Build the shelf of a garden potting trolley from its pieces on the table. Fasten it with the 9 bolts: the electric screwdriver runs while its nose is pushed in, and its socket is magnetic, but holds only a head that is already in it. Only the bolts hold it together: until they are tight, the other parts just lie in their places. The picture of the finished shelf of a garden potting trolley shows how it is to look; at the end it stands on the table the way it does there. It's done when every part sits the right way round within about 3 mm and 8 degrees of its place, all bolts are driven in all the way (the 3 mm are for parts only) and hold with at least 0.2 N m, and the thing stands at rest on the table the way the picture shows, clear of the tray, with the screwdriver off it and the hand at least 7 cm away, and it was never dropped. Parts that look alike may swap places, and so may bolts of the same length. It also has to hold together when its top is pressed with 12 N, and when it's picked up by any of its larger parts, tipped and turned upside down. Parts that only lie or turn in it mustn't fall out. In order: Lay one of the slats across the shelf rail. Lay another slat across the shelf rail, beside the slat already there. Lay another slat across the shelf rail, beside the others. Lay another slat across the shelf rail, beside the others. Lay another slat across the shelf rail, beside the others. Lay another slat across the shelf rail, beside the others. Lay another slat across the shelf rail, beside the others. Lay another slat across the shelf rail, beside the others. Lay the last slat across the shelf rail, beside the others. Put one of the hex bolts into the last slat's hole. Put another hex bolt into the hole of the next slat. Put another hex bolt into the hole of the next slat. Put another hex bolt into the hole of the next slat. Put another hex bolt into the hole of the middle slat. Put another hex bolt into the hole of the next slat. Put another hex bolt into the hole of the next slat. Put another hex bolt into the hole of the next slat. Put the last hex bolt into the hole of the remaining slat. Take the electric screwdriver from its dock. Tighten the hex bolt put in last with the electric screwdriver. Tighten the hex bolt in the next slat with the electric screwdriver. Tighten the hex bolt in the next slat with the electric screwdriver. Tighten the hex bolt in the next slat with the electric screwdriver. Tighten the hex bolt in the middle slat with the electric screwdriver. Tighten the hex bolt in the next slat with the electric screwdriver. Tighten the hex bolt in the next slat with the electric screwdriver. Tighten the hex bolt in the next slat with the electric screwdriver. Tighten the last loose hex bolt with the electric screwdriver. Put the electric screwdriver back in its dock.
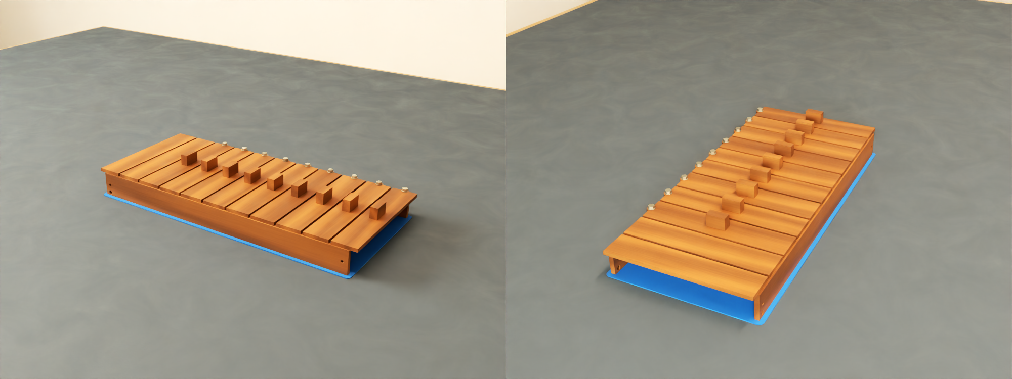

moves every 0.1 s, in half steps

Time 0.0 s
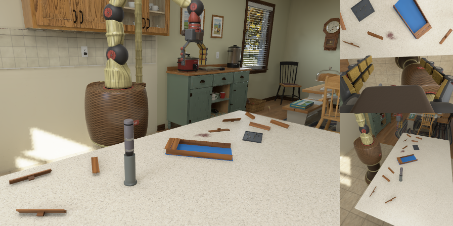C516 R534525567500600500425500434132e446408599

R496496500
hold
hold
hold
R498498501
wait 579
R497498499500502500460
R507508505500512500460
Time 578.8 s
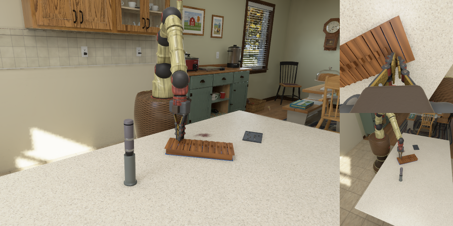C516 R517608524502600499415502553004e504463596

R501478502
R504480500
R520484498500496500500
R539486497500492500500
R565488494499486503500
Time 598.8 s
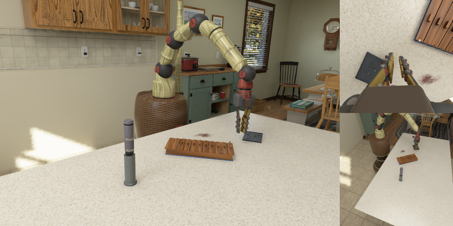C516 R598602537500600499402499478016e544470604

R572500579502454499500
R574504578502454499507
R574510574502456499500
R567516569501460497500
R555522559501464497500
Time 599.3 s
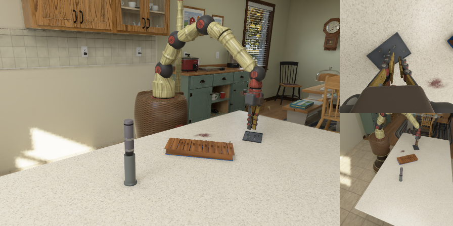C516 R617604556500600499418499442013e554471613

R538530545502470499500
R525534530502478499500
R512526514501486497500
R503514505501492497500
R498506501
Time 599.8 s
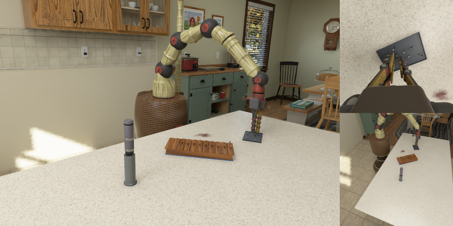C516 R623611563500600499430500429013e559475614

R496504502
R498502501
hold
R498498501
R498498501
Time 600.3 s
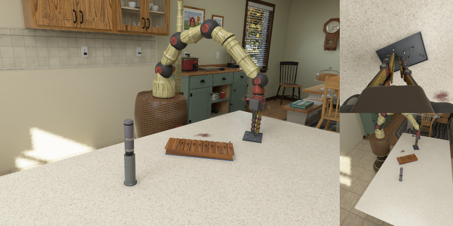C516 R623613564501600500430500428013e559476614

hold
hold
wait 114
R497498499
R497500499
R496502497
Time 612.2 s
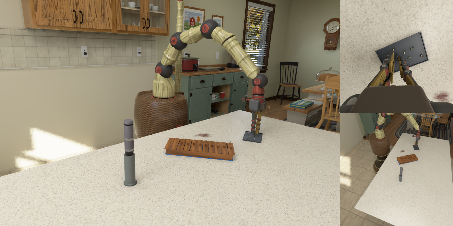C516 R623613563501600500430500428013e559476614

R495504498
R495506498500502500500
R496506500
R497504499
R498504501
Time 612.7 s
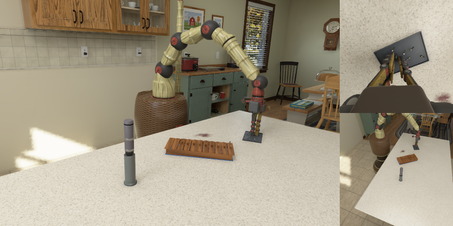C516 R623615563500600500430500429013e560477613

hold
hold
R497496499500500500493
hold
hold
hold
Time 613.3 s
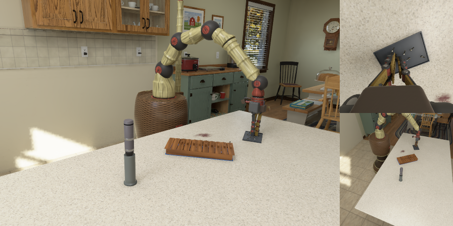C516 R623616563500600500430500429007e560478613

hold
hold
R498498501500500500497
hold
hold
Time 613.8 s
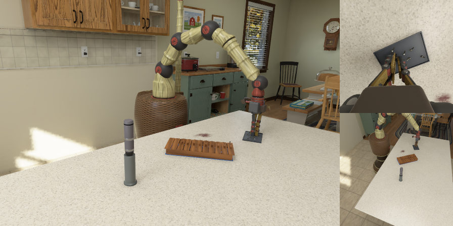C516 R623616563500600500430500429006e560478613

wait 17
R498494501
R498484501
R493470499
R481450494499504498500
R459438488499510498500
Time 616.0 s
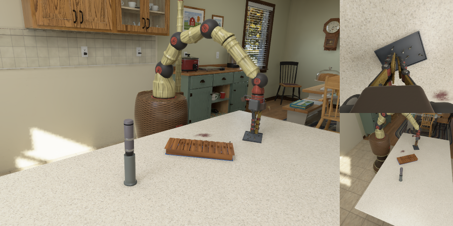C516 R622613563500600500430500429006e558474614

R431444478500516500500
R408460468500520500500
R396476463501522502500
R394484464500522500500
R394492464500524500500
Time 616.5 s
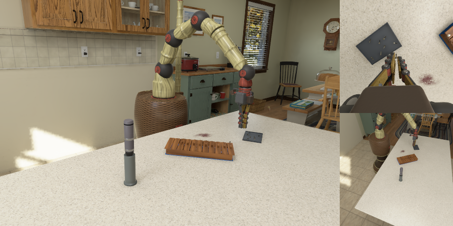C516 R600602555501600499418500442006e544464613

R392496465501526502500
R391496463501526502500
R390498464501526502500
R390498464498526501500
R391498463498526501500
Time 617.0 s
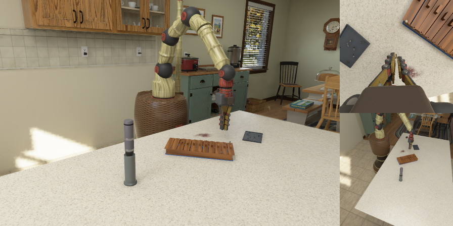C516 R573602546501600500407501462006e530460610

R394496464498526501500
R393496467501528502500
R393496467501528502500
R391496466501528502500
R392500468500528500500
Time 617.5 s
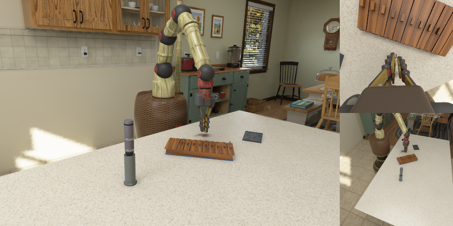C516 R549602537502600500401502483006e517458606

R396502468498528501500
R404506470499526503500
R417508472499522503500
R431512478501518502500
R448514483498514501500
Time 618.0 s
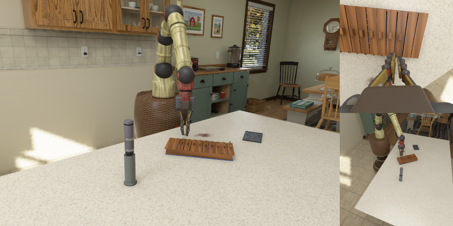C516 R523604529502600500400502507006e507460601

R470512491498508501500
R489508497498504501500
R498504501
R499504503
R499502503
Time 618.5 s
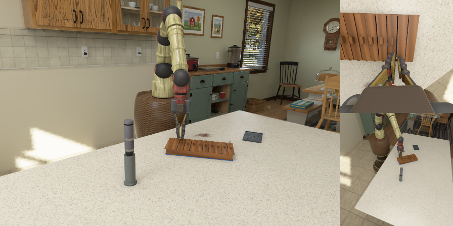C516 R519607527502600499401502511006e505462599

R500500500
R500498500
hold
R499498503
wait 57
R502498504
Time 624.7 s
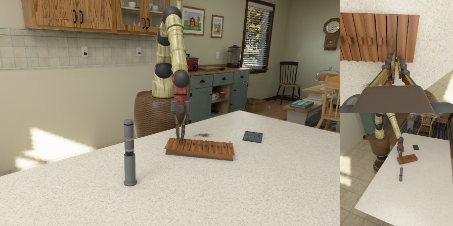C516 R518608527501600499401502511006e505462598

R502500504
R500502504
R500500504
hold
hold
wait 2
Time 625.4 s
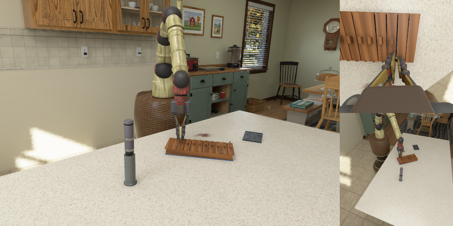C516 R519609527501600499401502511006e505462598

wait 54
R501496502500500500504
hold
hold
hold
hold
hold
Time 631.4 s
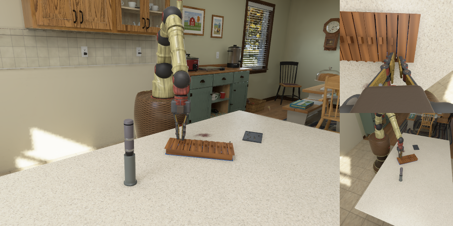C516 R519609527501600499401502511010e505462598

hold
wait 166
R499496498500502500500
R497496495500506500500
R498496492500506500500
R498498492500506500500
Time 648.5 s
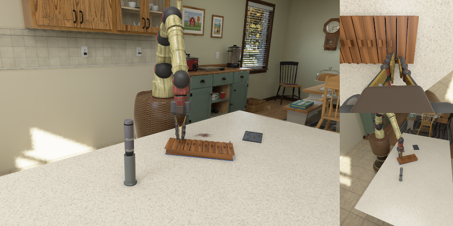C516 R518609526502600499401502514010e505463597

R498498492500506500500
R496498493500506500500
R497496495
R500496500498502501500
R501498502
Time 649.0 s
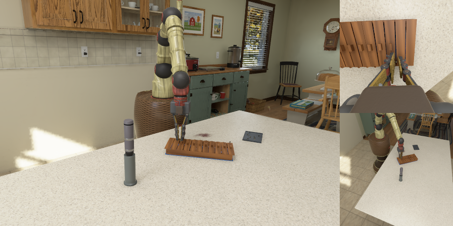C516 R518609524501600499402501518010e505464596

R500500504
R499500503
R499500503
hold
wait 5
R498498501500500500500
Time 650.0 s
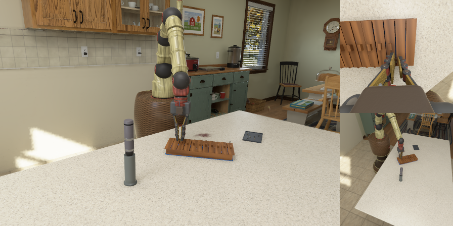C516 R518609524501600499402501518010e505464596

hold
hold
R501500502
hold
hold
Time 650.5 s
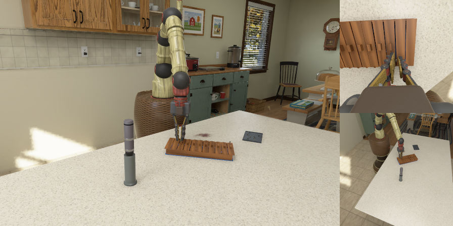C516 R518609524501600499402501518010e505464596

hold
hold
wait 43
R499498503500502500500
R499498503500512500500
R499496503500522500500
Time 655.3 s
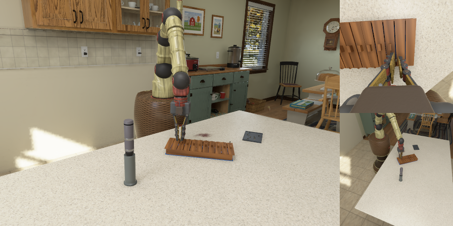C516 R518609524501600499402501521010e505464596

R499494503500528500500
R499494503500530500500
R498492501500530500500
R496494502500528500500
R498496501500518500500
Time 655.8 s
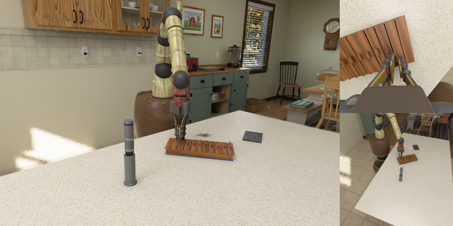C516 R517609524501600500411501545010e505464596

hold
R501498502
R499500503
R499502503
hold
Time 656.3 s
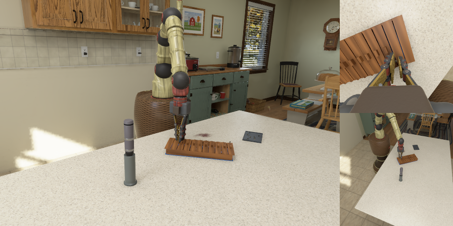C516 R517609524501600500412501547010e505464595

hold
hold
hold
hold
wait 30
R499498503499500498495
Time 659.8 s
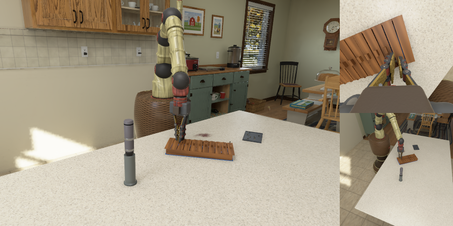C516 R517609524501600500412501547010e505464595

hold
R499498503500500500496
hold
R501498502
hold
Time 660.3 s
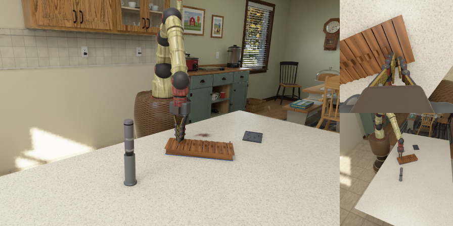C516 R517609524501600500412501547006e505464595

hold
R499498503
R499498503498500501497
hold
hold
hold
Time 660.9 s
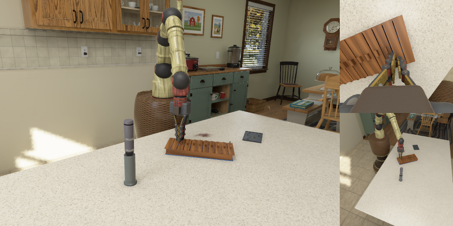C516 R517609524501600499412501547005e505464596

hold
hold
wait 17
R499496503
R499492503
R499484503
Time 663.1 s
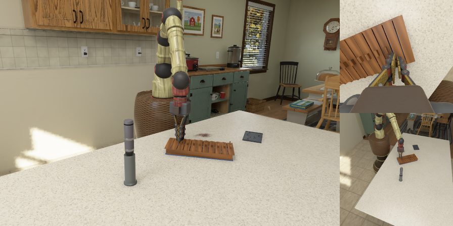C516 R517609524501600499412501547004e505464596

R499478503
R501474502
R501476502
R506480499500498500500
R522484499500496500500
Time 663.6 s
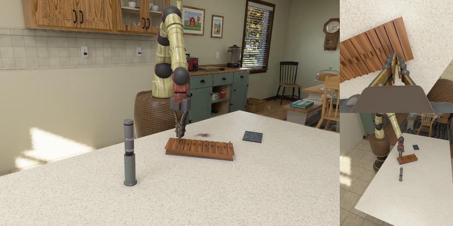C516 R518605524501600499412501547004e505462598

R544486497500492500500
R568488495500488500500
R587492492500484500500
R600494491500482500500
R606496490500480500500
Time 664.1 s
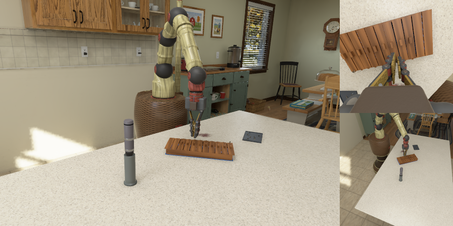C516 R538603521500600500406500535004e513464597

R608496489500482500500
R606496490500482500500
R600498491500484500500
R587500494499486498500
R572500495499490498500
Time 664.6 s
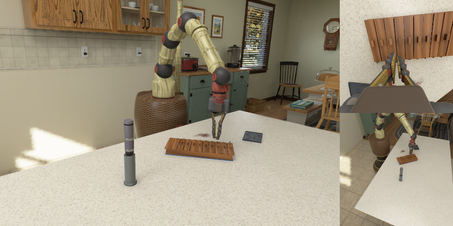C516 R563603519499600500402499522004e527469594

R555502497499492498500
R535502497499494498500
R518502499499496498500
R508498498
R506498499
